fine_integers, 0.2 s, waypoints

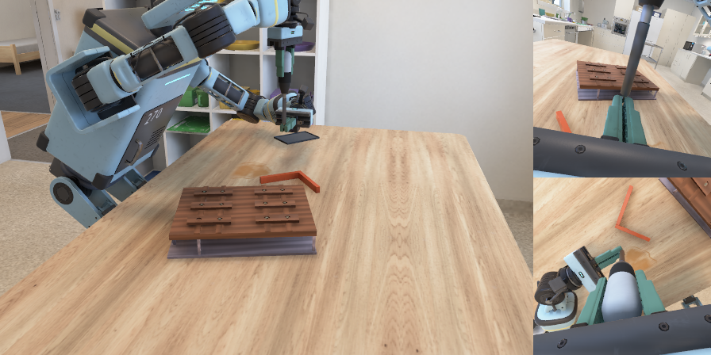R 494 31 1075, 0 0 -100, -34 -94 0, 36. L 494 40 907, -8 -99 -8, -100 8 0, 3. Base. Camera 779 -1251 1286, -24 89 -38, 97 25 -1
49421,3122,107520,30921,-5394,-67,3600,49412,4015,90749,12015,-13044,11104,254,0,0,0

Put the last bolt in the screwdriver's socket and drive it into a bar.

49367,3115,106797,30913,-5386,-40,57,49395,4020,90935,11974,-13016,11137,529,-13,-14,0
